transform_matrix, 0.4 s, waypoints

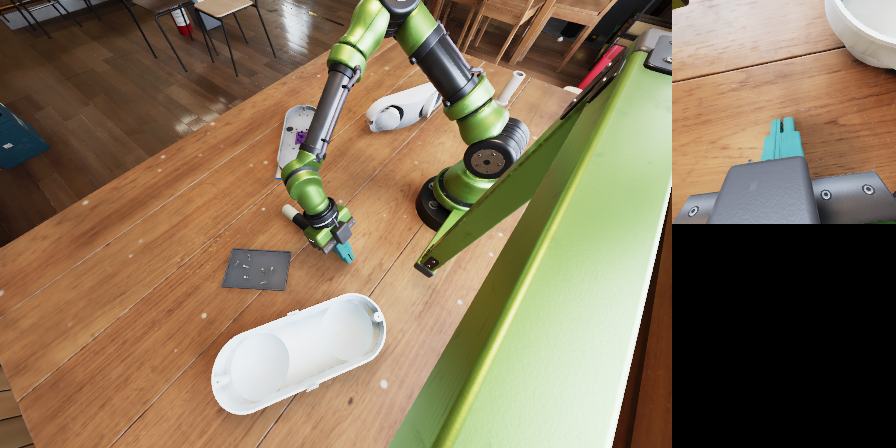R 120 295 30, -50 0 -86, 1 100 0, 2. Camera 21 451 527, 30 -36 -88, -77 -64 0
matrix: -0.863 0.005 -0.505 0.120 0.006 1.000 0.001 0.295 0.505 -0.003 -0.863 0.030; gripper: 0.002

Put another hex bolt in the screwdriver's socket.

matrix: -0.868 0.005 -0.497 0.119 0.007 1.000 -0.002 0.295 0.497 -0.005 -0.868 0.030; gripper: 0.020
